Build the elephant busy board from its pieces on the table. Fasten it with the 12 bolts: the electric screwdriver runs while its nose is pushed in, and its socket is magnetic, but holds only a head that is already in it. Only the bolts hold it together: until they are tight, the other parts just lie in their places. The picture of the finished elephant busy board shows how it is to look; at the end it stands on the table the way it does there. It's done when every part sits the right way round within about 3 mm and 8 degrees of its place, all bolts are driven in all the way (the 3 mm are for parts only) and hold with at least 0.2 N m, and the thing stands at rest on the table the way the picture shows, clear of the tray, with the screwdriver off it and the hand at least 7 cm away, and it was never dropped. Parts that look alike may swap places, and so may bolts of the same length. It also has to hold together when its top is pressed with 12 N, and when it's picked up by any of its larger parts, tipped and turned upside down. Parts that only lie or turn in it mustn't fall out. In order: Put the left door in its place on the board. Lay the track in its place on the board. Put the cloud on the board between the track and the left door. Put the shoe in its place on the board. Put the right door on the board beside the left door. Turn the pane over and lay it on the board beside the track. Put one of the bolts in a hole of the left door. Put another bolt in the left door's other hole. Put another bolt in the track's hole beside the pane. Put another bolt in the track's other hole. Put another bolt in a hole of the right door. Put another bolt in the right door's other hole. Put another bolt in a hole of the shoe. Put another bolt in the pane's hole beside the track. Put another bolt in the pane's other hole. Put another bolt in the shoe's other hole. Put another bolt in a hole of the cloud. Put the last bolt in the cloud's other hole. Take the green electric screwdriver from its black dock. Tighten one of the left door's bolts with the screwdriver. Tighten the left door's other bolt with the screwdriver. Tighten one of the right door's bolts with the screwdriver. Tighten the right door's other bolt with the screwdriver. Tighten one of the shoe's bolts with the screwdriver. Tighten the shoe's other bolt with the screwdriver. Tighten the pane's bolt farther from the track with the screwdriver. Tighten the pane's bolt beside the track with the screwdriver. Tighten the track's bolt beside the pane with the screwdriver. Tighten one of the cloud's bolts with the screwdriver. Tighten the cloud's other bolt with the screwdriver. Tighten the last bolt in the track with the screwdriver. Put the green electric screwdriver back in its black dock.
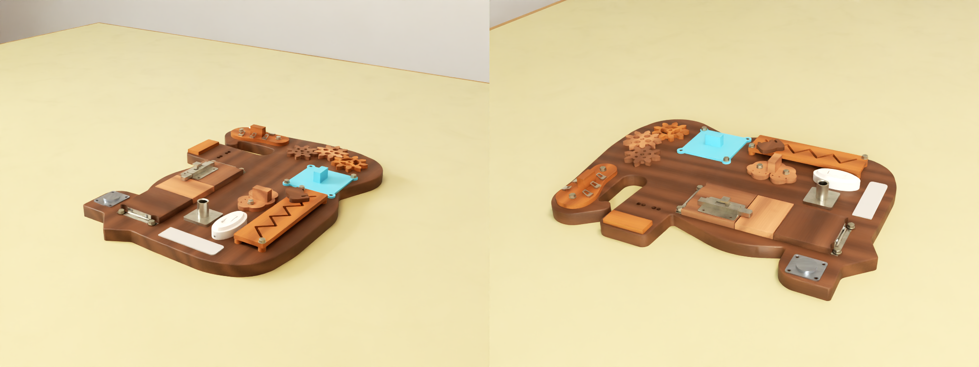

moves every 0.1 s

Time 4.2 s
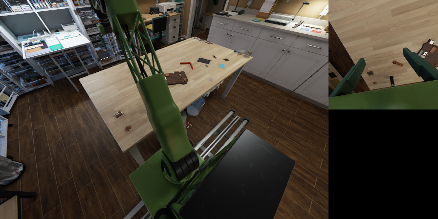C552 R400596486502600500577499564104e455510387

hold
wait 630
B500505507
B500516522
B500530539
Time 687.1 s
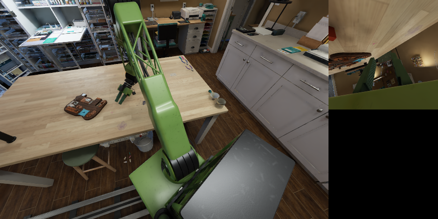C552 R409663391449549429577489437040e458522401

R512498499492500507500
hold
hold
hold
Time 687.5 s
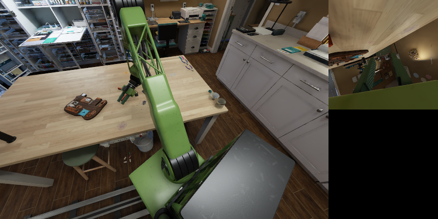C552 R412662391446541426578489438040e461526406

hold
B499499497
B498497487
B497493471
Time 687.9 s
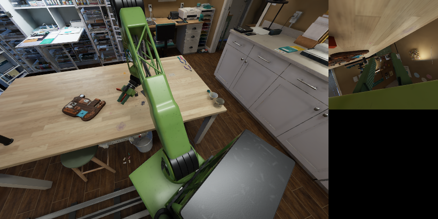C552 R413662391447541426578489438040e459526405

B496489454
B494486441
B493484434
B495484432
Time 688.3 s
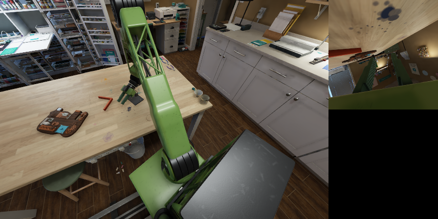C552 R413662391447541426578489438040e456526404

B496484435
B497486443
B498489456
B499493472
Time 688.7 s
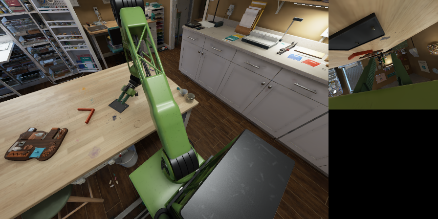C552 R413662391446541426578489438040e460526406

hold
hold
hold
hold
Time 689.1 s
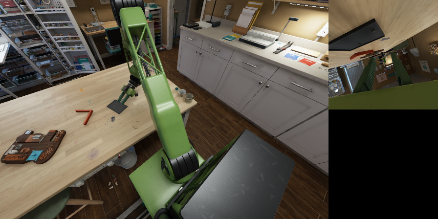C552 R412662391447541426578489438040e460526406

hold
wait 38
R500501500500500500470
R501512500500498500500
R502525501500496500500
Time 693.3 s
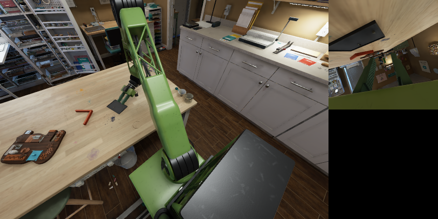C552 R413663391447541426578489438040e460527407

R502530501500496500500
R502526501500496500500
R501518500
R500512501
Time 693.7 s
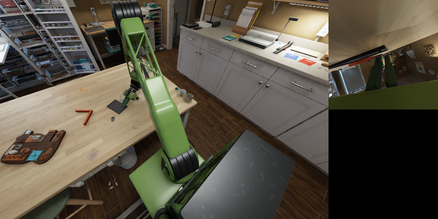C552 R414675391451541423582489443011e456537413

R500507500
R500506500
R500503500
hold
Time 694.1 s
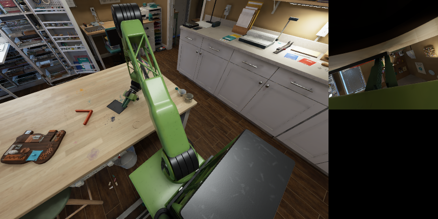C552 R413677392451541423581489443010e456539414

hold
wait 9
R500500500500500500490
hold
hold
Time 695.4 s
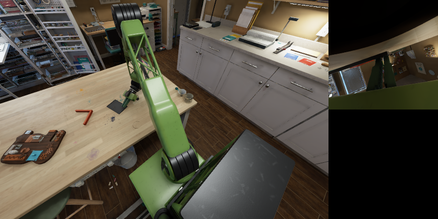C552 R413677392451541423581489443006e456539414

hold
hold
hold
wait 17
R500495500
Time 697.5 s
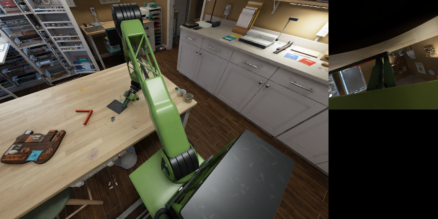C552 R413677392451541423581489443006e456539414

R500483500
R498475500501501499500
R494476499504504496500
R488484498506508494500
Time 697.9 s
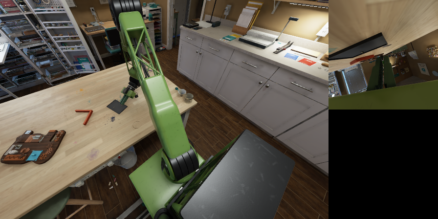C552 R412668392450545426579488439006e458530408

R483492497508510491500
R481499498510512489500
R481500498511512489500
R481500498510512489500
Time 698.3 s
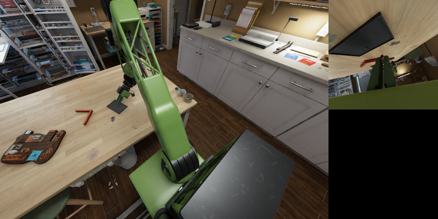C552 R404667391447560440567487427006e455519396

R480501498510512488500
R481500497510512488500
R482500497509512488500
R482500498508512487500
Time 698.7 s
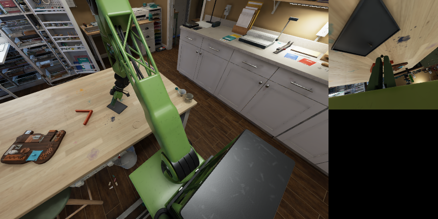C552 R396667389450576458551487415006e449510383

R481499498508512487500
R482499497508511487500
R483499497508511486500
R483499498507510486500
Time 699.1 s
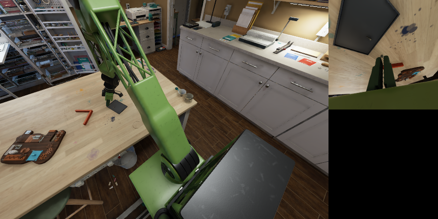C552 R387667388463590477531488406006e442505370

R484499498506509488500
R486500498505509489500
R487499497504508490500
R487499498504507490500
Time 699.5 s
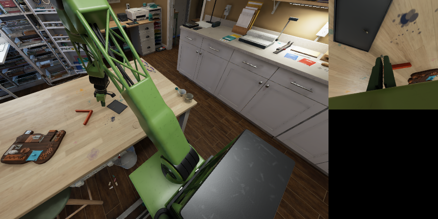C552 R381667387476596487517491402006e435503361

R489500498503507491500
R489499497503507491500
R488499498503507490500
R487499497503507489500
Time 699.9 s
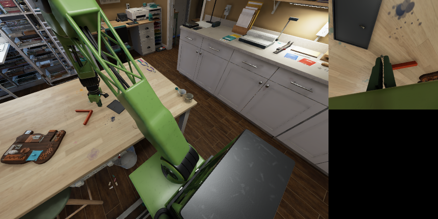C552 R375666386488599493506494400006e429504355

R487499497503508488500
R485500497503510487500
R484500497503510486500
R485499497502509486500
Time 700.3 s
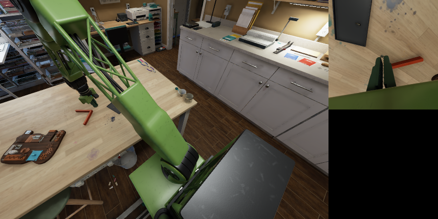C552 R369666385507600497492498400006e420508351

R488498497501507489500
R491499498501505492500
R495499499
R498500499500501498500
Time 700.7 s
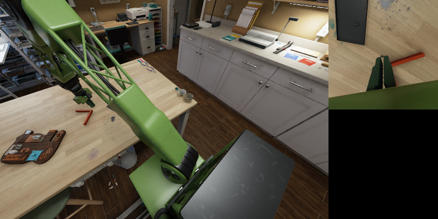C552 R366665385516599497486500401006e415511349

hold
hold
hold
B500502501
B501509502
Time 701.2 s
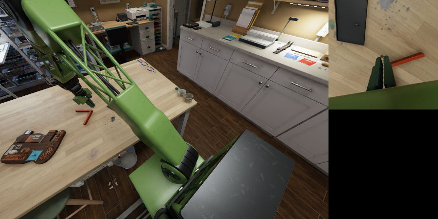C552 R366666384517598497485500401006e414512349

B502519504
B502529506
B502538508
B504545509
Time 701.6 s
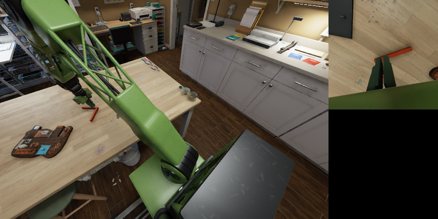C552 R365666384517598497485500401006e414512349

R500500500 B505552511
B505558512
B506562513
B508565514
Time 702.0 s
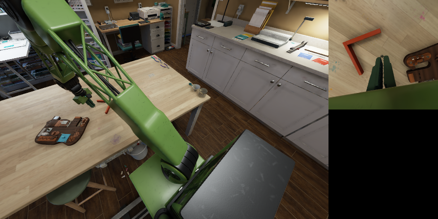C552 R366666384517598497485500401006e414512349

B509566514
B508565514
B508563514
B510560513
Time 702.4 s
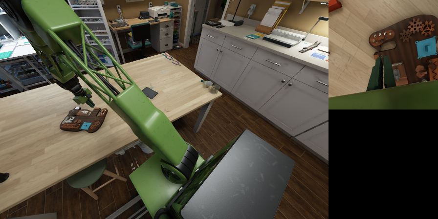C552 R366665384517598497485500401006e411512347

B510555511
B508548510
B507541509
B506533507
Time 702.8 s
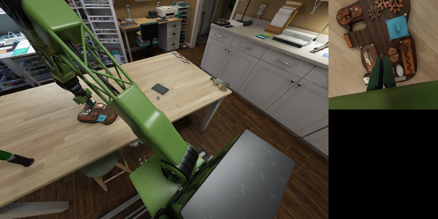C552 R366665384517598497485500401006e414512349

B505523505
B503513503
hold
hold
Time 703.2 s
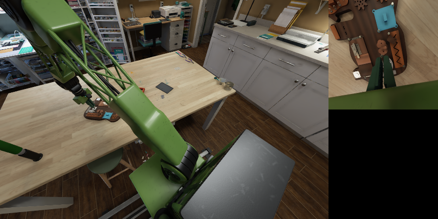C552 R366665384517598497485500401006e414512349

hold
hold
hold
hold
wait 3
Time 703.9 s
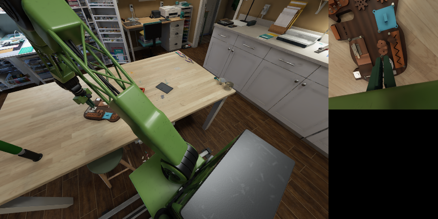C552 R366666384517598497485500401006e414512349

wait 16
R500505500
R499516499
R498523499
R499523499
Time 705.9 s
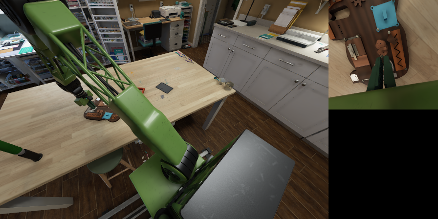C552 R365671384518598497485500401006e411515351

R500517500
R500511500
R500506500
R500503500
